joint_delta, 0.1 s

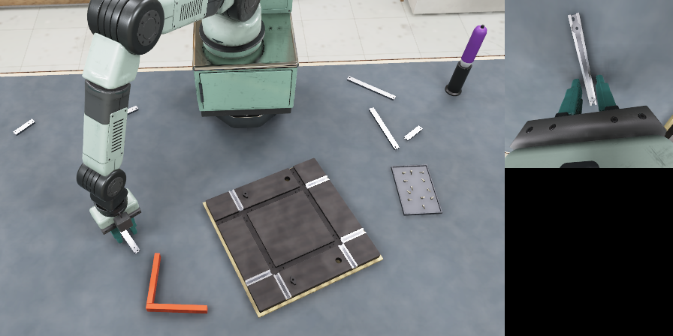R joints 32 61 -2 96 4 23 -71, 419 -304 21, 0 0 -100, -56 83 0, 28. Camera 1001 -31 1071, -58 3 -81, 5 100 0

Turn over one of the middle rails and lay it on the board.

R517493502514495494488500
